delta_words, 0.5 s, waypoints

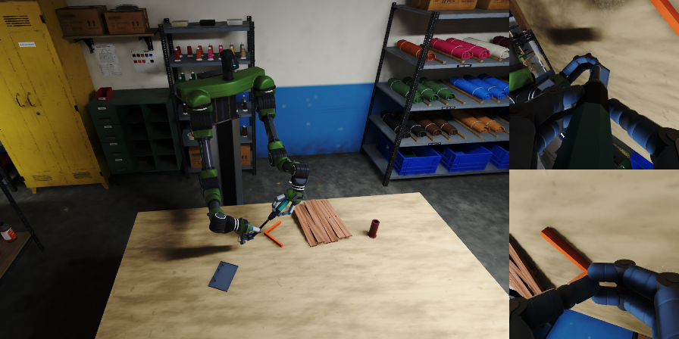R -22 1139 1049, 43 85 30, -90 43 6, 0, tips 0 -4 129, 12 3 131, -12 4 131. L 98 1020 1102, -73 61 -32, 69 66 -30, 18, tips 0 18 144, 12 -17 146, -12 -17 146. Base. Camera 2000, -1 57 82, 100 1 0

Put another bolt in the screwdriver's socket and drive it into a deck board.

R up 1 open 1t500500500i500500500m500500500 L up 1 tipaway 0 close 15t500478490i500522490m500519491 B500500500
